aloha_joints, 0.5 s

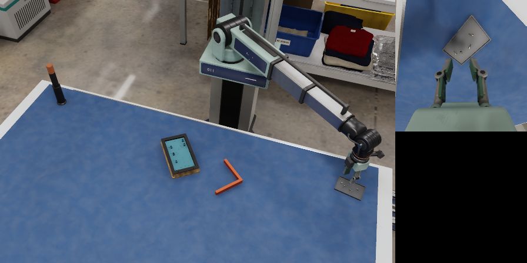R joints -55 88 168 168 1 -87 110, 509 650 80, -1 2 -100, 82 57 0, 38. Torso joints 605. Base. Camera 1594 343 1390, -63 -21 -75, -33 95 1
[-0.952, 1.537, 0.168, 0.168, 0.018, -1.522, 1.922, 0.40, 0.605, 0.000, 0.000, 0.000]

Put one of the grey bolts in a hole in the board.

[-0.949, 1.530, 0.174, 0.174, 0.040, -1.535, 1.288, 0.29, 0.605, 0.000, 0.000, 0.000]
